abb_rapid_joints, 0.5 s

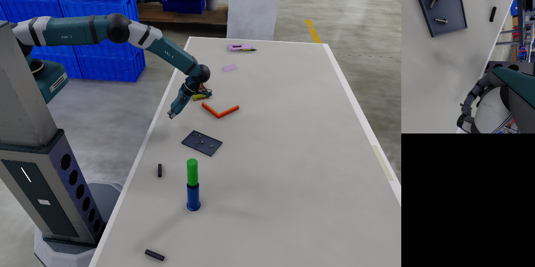R joints 71 81 50 89 116, 247 -470 804, 41 47 -78, -89 38 -24, 0, tips 18 38 107, 20 52 108, 7 44 67. Torso joints 710. Base. Camera -721 -727 1551, 74 10 -66, 13 -99 0
MoveAbsJ [71.0,81.2,50.0,88.6,115.9], vmax, fine, tool0;
g_MoveTo 0.0;
Set_thumb [18.3,38.5,106.6];
Set_index [19.6,52.0,107.8];
Set_middle [6.6,43.9,67.0];
Set_torso [710.3];
Set_base [0.0,0.0,0.0];

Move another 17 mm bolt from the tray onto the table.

MoveAbsJ [71.3,81.0,50.3,88.5,115.6], vmax, fine, tool0;
Set_thumb [18.7,40.3,106.2];
Set_index [19.2,48.7,105.0];
Set_middle [6.6,43.7,66.3];
Set_base [71.8,0.1,0.2];
